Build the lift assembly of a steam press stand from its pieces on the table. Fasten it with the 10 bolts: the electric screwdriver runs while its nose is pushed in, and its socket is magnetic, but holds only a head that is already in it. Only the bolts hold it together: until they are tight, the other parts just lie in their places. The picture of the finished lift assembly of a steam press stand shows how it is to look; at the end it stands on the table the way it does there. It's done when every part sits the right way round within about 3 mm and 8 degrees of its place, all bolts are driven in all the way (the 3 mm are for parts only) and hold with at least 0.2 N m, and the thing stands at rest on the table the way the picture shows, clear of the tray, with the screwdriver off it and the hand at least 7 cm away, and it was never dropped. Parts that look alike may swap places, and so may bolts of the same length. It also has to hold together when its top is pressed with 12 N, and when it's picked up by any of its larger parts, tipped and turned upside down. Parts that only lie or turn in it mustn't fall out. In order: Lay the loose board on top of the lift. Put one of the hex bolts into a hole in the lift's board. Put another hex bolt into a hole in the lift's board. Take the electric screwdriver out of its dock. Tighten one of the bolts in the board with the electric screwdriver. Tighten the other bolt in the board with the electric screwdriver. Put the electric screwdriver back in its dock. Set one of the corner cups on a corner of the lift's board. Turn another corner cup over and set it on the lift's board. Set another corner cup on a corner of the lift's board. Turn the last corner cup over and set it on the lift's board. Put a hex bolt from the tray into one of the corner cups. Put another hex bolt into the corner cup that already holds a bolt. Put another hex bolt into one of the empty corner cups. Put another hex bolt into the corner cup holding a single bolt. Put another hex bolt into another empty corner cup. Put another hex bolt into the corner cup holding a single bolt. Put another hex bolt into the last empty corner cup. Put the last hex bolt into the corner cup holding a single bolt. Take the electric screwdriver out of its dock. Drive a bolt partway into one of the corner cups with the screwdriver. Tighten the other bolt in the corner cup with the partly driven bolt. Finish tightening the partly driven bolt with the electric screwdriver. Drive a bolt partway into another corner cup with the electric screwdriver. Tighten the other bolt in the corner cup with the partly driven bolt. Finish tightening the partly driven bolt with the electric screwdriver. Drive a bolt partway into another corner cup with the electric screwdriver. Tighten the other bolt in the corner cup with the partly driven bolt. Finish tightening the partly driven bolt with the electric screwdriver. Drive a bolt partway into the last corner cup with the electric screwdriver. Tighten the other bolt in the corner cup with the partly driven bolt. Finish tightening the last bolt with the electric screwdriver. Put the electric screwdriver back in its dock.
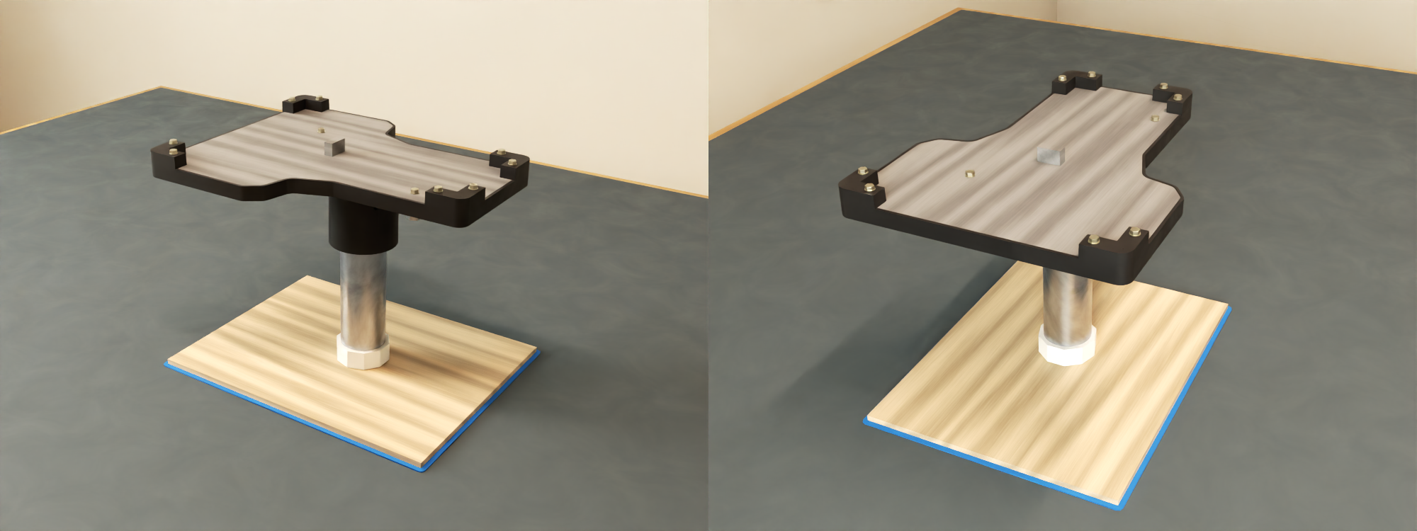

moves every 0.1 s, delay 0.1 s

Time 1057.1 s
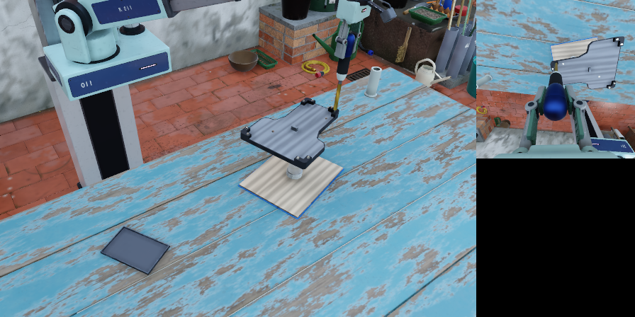C540 R568621506498600503427501432034e546571511

hold
hold
hold
hold
hold
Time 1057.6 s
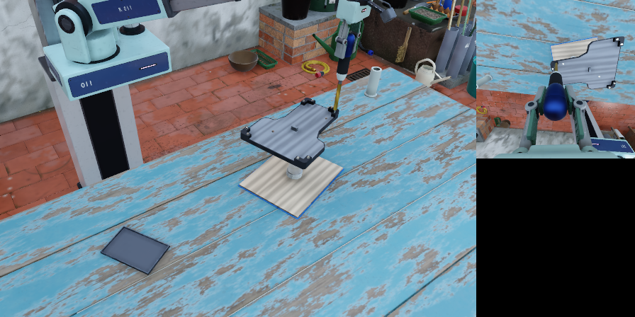C540 R568621506498600503427501432034e546571511

hold
hold
hold
hold
hold
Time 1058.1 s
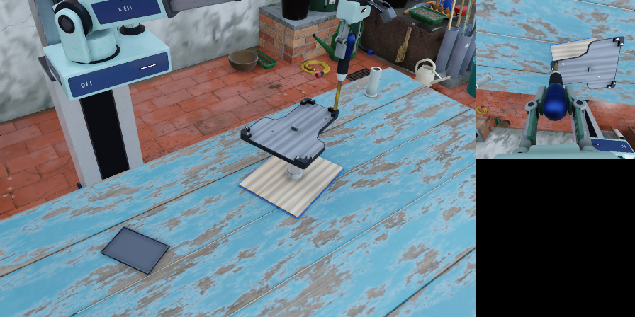C540 R568621506498600503427501432034e546571511

hold
hold
hold
hold
hold
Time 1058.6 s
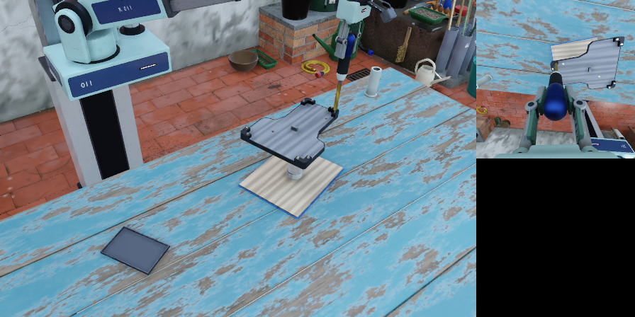C540 R568621506498600503427501432034e546571511

hold
hold
hold
hold
hold
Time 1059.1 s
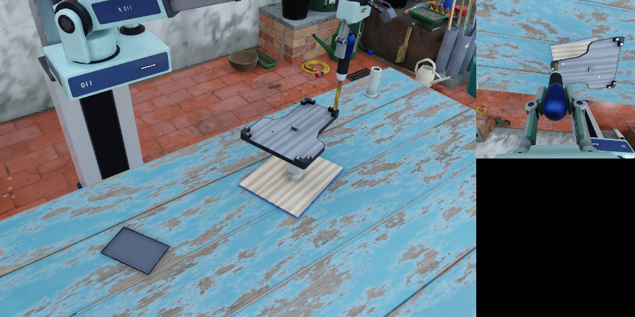C540 R568621506498600503427501432034e546571511

hold
hold
hold
hold
hold
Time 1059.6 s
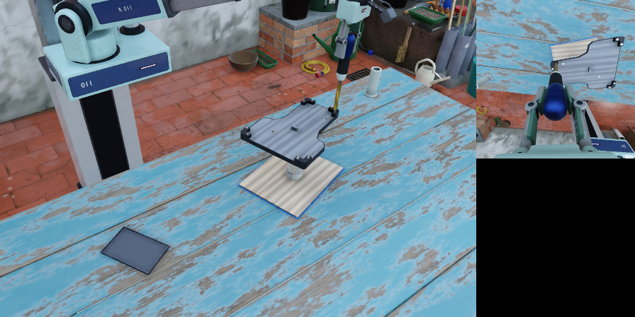C540 R568621506498600503427501432034e546571511

hold
hold
hold
hold
hold
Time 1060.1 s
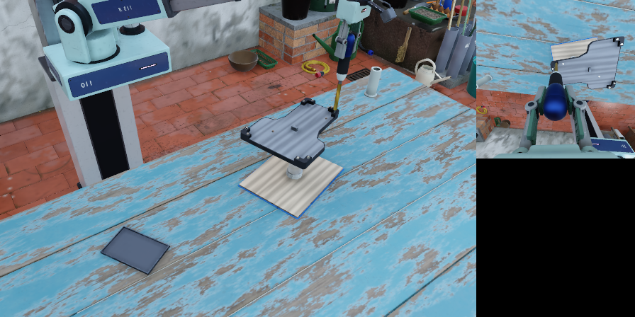C540 R568621506498600503427501432034e546571511

hold
hold
R499500500
R498500500
hold
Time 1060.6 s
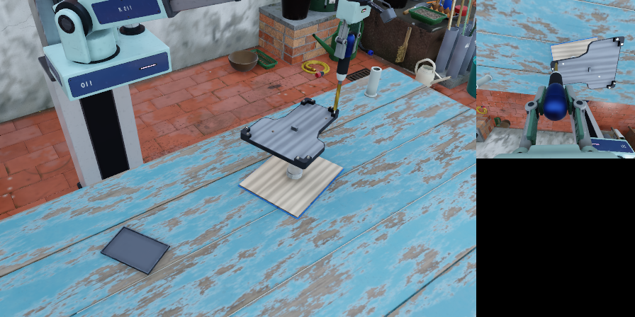C540 R568621506498600503427501432034e546571511

hold
hold
hold
hold
hold
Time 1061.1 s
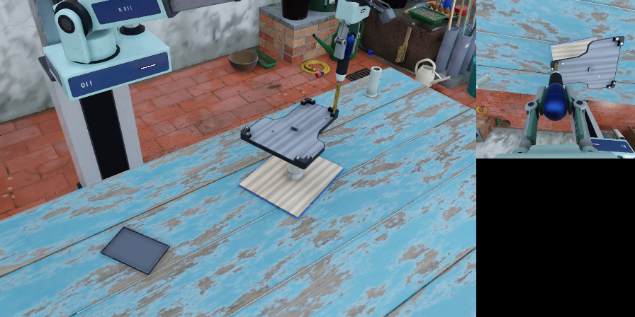C540 R568621506498600503427501432034e546571511

hold
hold
hold
hold
hold
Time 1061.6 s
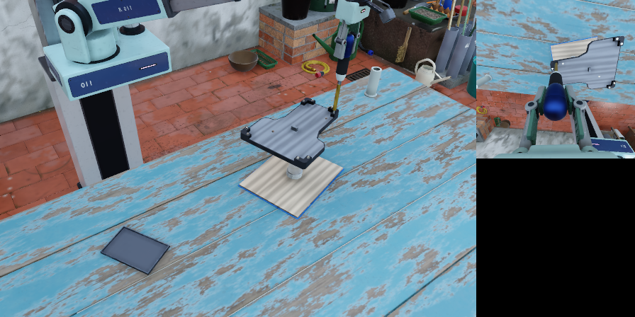C540 R568621506498600503427501432034e546571511

hold
hold
hold
hold
hold
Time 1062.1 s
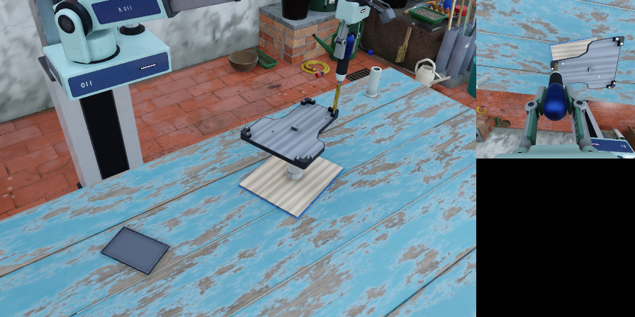C540 R568621506498600503427501432034e546571511

hold
hold
hold
hold
hold
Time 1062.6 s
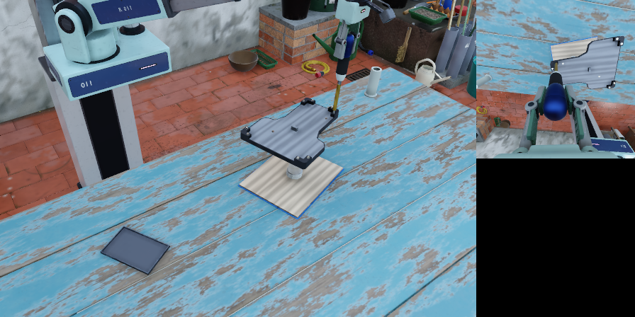C540 R568621506498600503427501432034e546571511

hold
hold
hold
R500500500
R500501499
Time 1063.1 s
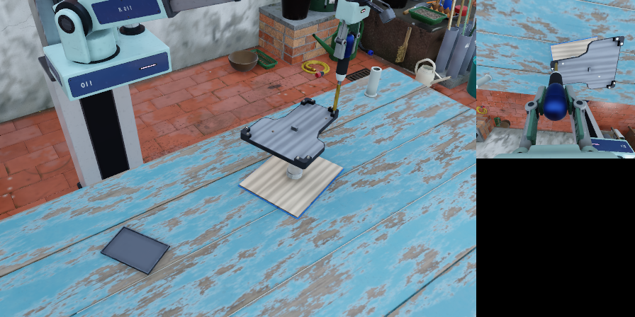C540 R568621506498600503427501432034e546571511

hold
R499501500
R499501501
R500502501
hold
